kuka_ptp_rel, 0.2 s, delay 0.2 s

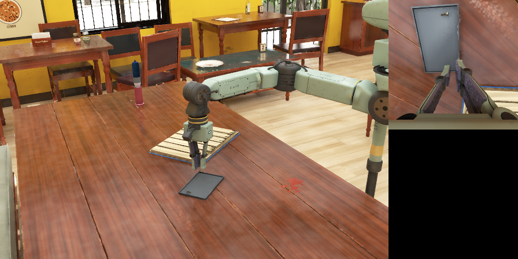R joints 69 96 -91 80 -82 89 -26, 753 -280 50, 2 3 -100, 60 -80 -1, 11. Torso joints 594. Base. Camera 1226 836 690, -35 -85 -39, -92 40 -5

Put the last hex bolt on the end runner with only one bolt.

PTP_REL {A1 -1.09, A2 -1.76, A3 0.09, A4 1.13, A5 -2.75, A6 -1.03, A7 15.59}
GRIP(10.6)
SET_torso({t1 14.2})
